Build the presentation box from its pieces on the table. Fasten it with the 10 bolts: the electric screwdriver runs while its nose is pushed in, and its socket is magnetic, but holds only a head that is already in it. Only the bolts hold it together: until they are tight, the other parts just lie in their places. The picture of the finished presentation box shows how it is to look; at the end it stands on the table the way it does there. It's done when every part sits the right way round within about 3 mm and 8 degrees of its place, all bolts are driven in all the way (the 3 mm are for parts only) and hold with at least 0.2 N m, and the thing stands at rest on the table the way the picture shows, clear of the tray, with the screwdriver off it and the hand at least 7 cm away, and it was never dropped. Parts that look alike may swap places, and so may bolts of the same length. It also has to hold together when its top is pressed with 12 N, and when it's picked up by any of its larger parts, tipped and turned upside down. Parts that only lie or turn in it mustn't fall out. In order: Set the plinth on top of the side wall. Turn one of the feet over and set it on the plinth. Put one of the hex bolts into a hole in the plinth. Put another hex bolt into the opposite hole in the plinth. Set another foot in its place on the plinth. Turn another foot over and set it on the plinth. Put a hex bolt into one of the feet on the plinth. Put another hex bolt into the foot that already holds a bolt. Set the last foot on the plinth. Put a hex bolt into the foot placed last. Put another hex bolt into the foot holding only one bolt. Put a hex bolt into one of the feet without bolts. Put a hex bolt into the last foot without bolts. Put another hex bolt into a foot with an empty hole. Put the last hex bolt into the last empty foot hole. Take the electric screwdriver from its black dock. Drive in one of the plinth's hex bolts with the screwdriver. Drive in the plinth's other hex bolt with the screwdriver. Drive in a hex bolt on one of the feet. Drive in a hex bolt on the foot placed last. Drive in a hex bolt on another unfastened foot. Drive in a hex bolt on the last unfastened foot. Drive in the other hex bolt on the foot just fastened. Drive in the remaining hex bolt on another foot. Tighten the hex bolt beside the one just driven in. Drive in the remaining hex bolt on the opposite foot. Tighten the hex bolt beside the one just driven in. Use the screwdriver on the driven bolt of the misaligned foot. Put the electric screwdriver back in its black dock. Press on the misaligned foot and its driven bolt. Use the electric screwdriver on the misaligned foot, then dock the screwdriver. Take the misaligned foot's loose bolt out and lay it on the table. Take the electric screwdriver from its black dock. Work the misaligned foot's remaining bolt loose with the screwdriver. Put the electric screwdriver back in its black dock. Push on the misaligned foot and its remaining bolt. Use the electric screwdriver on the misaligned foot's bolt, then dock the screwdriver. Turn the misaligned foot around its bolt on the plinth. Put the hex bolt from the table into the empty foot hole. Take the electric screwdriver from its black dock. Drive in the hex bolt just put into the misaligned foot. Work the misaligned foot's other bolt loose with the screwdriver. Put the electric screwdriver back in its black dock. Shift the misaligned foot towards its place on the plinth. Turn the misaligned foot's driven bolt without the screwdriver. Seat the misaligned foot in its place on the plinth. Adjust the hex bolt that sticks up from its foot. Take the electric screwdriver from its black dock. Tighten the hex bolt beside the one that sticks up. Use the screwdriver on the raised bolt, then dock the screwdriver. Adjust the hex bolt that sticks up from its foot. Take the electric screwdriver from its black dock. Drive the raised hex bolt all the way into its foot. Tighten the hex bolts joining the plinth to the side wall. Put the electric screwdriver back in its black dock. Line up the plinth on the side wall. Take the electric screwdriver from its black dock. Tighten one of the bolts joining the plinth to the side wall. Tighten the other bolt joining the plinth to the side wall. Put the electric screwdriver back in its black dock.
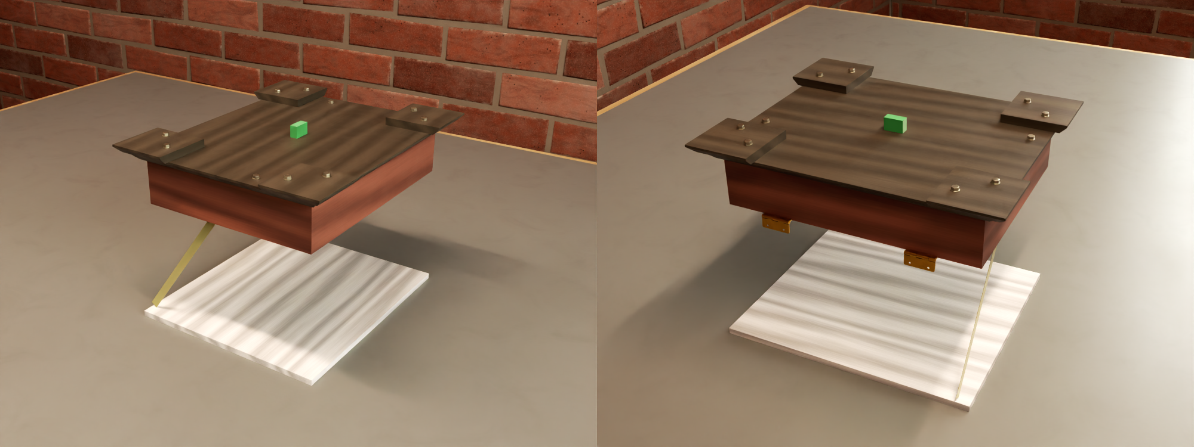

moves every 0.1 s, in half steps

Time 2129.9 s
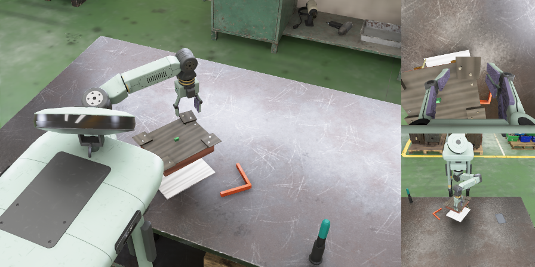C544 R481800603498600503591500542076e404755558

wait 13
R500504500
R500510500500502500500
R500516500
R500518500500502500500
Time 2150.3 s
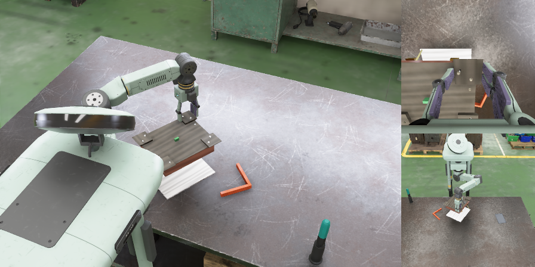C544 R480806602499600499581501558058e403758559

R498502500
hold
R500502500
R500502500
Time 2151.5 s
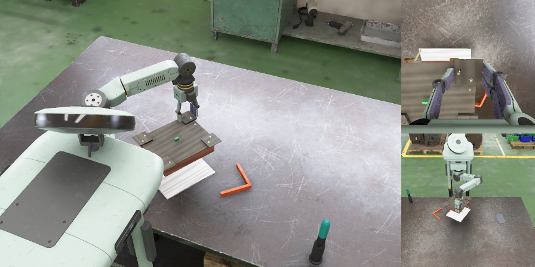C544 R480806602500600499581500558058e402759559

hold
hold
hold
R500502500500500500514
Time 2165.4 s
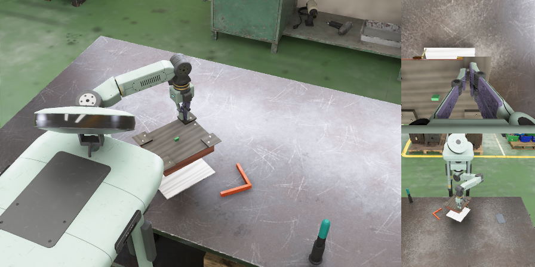C544 R477804599500600500581500559006e398757557

hold
hold
hold
hold
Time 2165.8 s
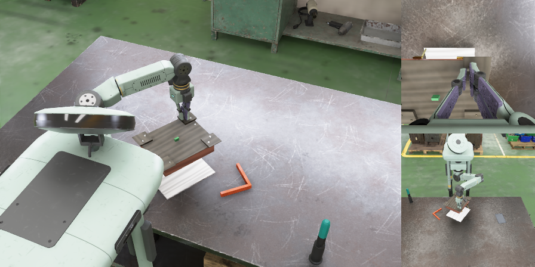C544 R477804599500600500581500559006e398757557

hold
hold
hold
hold
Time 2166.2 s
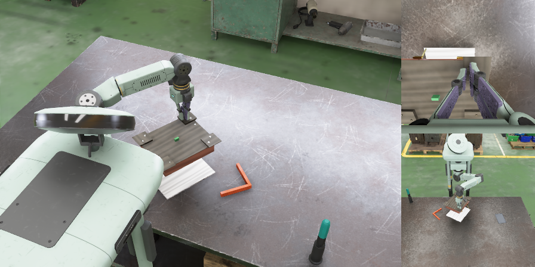C544 R477804599500600500581500559006e398757557

hold
hold
hold
hold
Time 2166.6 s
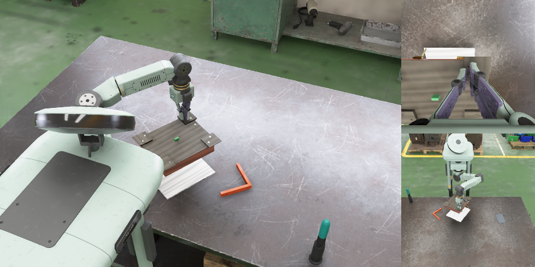C544 R477804599500600500581500559006e398757557

hold
hold
hold
hold
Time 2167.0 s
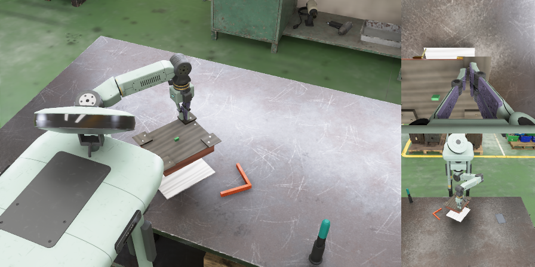C544 R477804599500600500581500559006e398757557

hold
hold
hold
hold
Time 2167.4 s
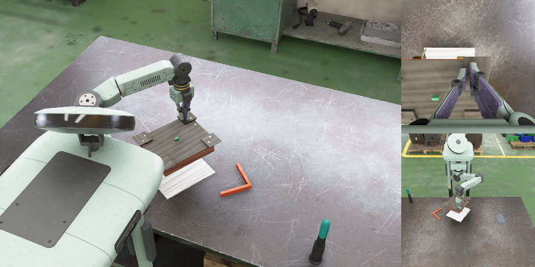C544 R477804599500600500581500559006e398757557

hold
hold
hold
hold
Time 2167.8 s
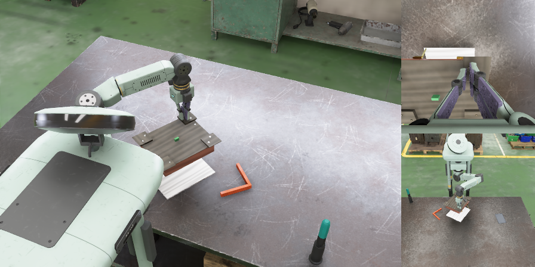C544 R477804599500600500581500559006e398757557

hold
hold
hold
hold
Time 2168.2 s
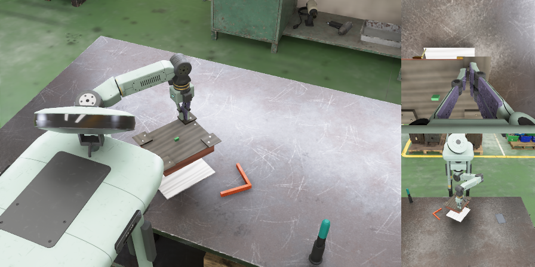C544 R477804599501600500581500559006e398757557

hold
hold
hold
hold
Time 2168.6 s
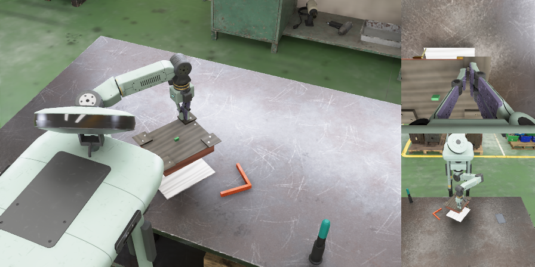C544 R477804599500600500581500559005e398757557

hold
hold
hold
hold
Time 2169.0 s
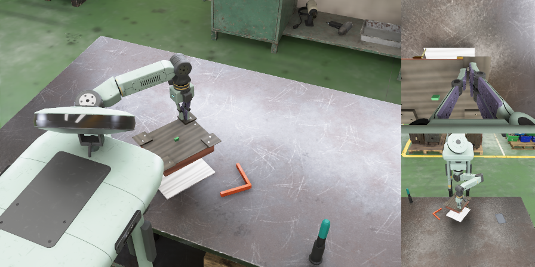C544 R477804599501600500581500559005e398757557

hold
hold
hold
hold
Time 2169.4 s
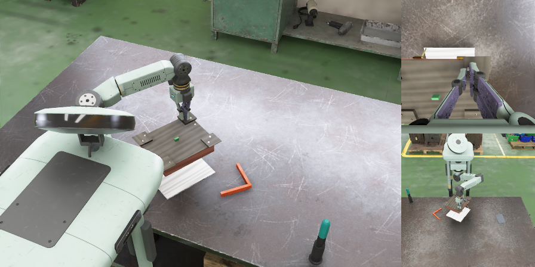C544 R477804599501600500581500559005e398757557

hold
hold
hold
hold
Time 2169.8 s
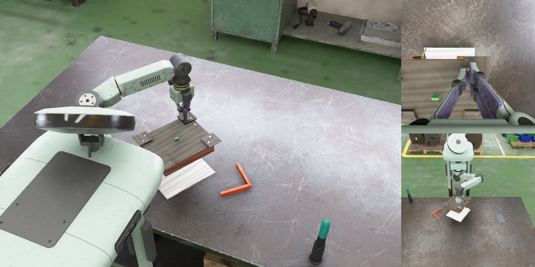C544 R477804599501600500581500559005e398757557

hold
hold
hold
hold
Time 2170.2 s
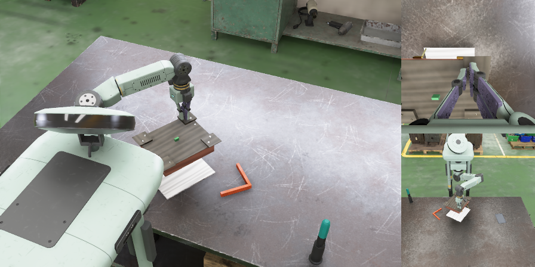C544 R477804599501600500581500559005e398757557

hold
hold
hold
R500502500
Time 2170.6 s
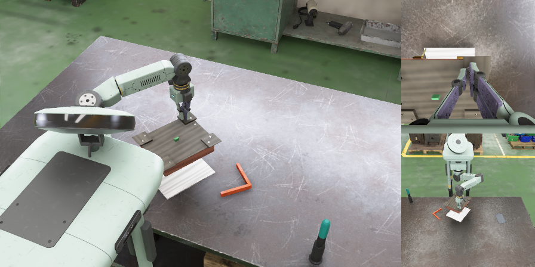C544 R477804599501600500581500559005e398757557

R500500500
hold
hold
hold
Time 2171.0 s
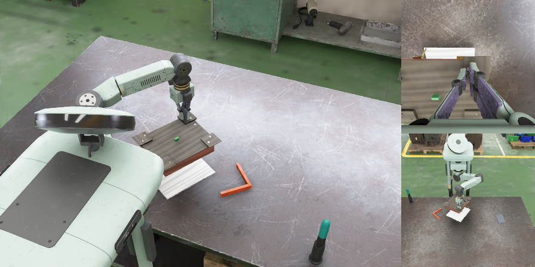C544 R477804599500600500581500559005e398757557

hold
hold
hold
hold
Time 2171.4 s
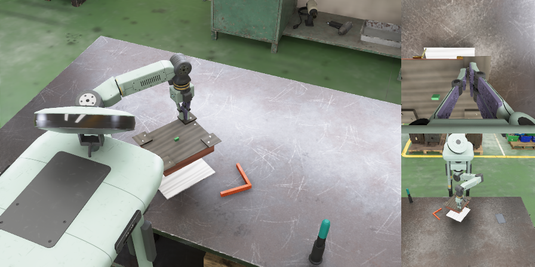C544 R477804599500600500581500559005e398757557

hold
hold
hold
hold
